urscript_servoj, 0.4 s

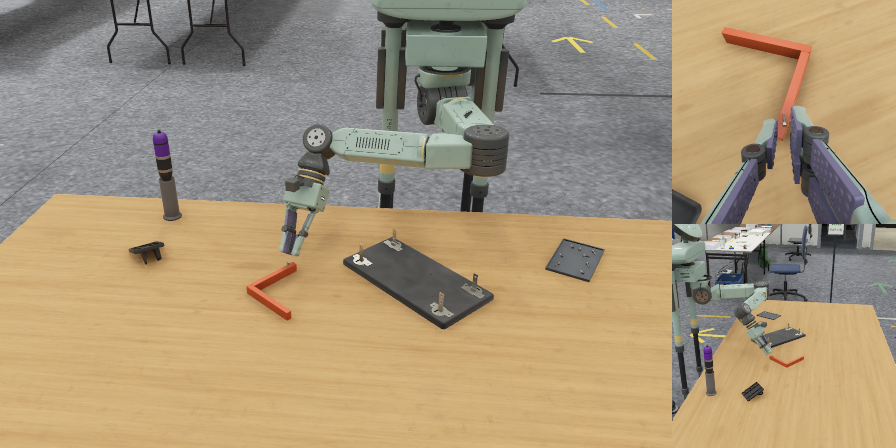R joints -17 93 91 120 -54 -84 98, 679 -336 56, 59 -21 -78, -38 -92 -4, 12. Torso joints 584. Base. Camera 1841 -113 788, -86 -9 -50, -10 99 -1
servoj([-0.3030, 1.6188, 1.5826, 2.0973, -0.9344, -1.4713, 1.7096])
rq_move(229)
set_torso([0.584])
set_base([0.000, 0.000, 0.0000])

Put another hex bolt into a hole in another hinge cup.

servoj([-0.2917, 1.5706, 1.8609, 2.2996, -0.2214, -1.5922, 1.3458])
